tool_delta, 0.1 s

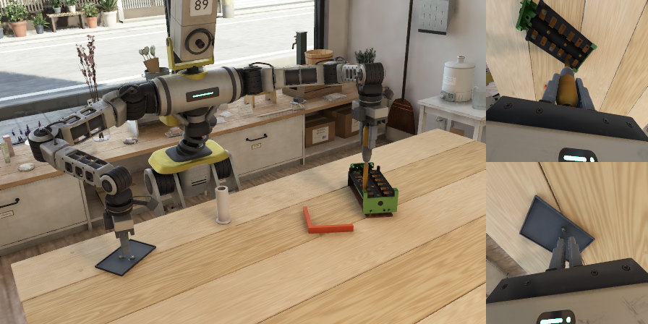R -355 709 1091, -6 100 7, 35 8 -93, 8. L 349 532 1334, 0 100 -1, 40 -1 -92, 30. Base. Camera 760, -2 40 92, 100 5 0

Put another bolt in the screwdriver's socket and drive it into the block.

R500500500500500500501 L500499505501501500490 B500500500
